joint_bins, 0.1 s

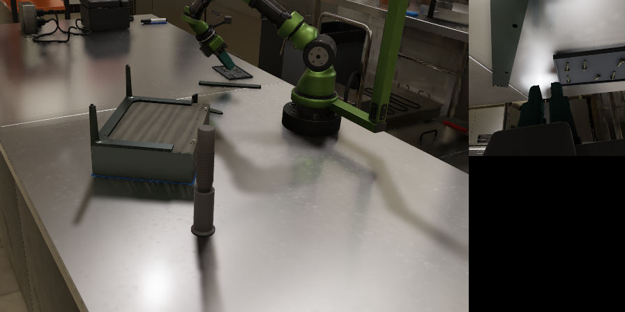R joints 45 53 -41 86 -26 80 -94, 21 -433 59, -61 15 -78, -13 -99 -10, 11. Camera 977 1098 604, -49 -75 -44, -85 52 5

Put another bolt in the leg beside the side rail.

134 143 125 111 122 135 129 30
